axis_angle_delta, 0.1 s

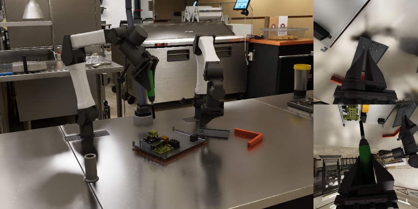R 320 -90 1013, 52 48 -71, -67 74 1, 30. L 275 174 807, -2 -2 -100, -85 53 1, 9. Camera 1538 -589 1307, -89 38 -26, 40 92 -2

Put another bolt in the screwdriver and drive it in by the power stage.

right position: 1.1 -3.6 -2.0; rotation: -0.11 0.15 -0.98 5.9; gripper: 2.0
left position: 1.0 0.3 -0.5; rotation: 0.67 -0.71 0.20 5.1; gripper: 0.9
